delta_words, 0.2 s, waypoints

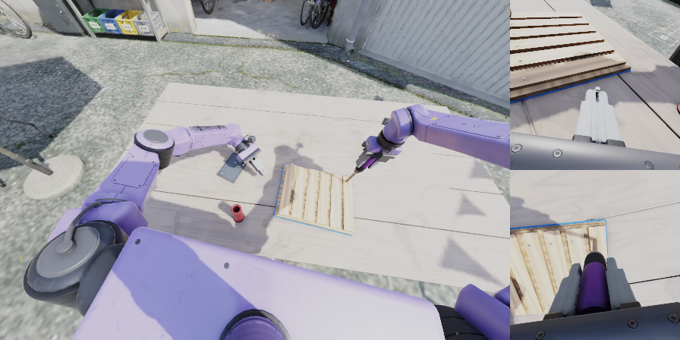R 413 539 344, 0 100 0, 99 0 -15, 30. L 34 642 367, 63 43 -65, -72 0 -69, 2. Base. Camera 1468, 0 86 51, 100 0 0

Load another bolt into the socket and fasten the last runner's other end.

R right 1 down 5 tipaway 0 close 10 L right 27 up 6 near 2 tipnear 10 ccw 10 tipright 11 close 2
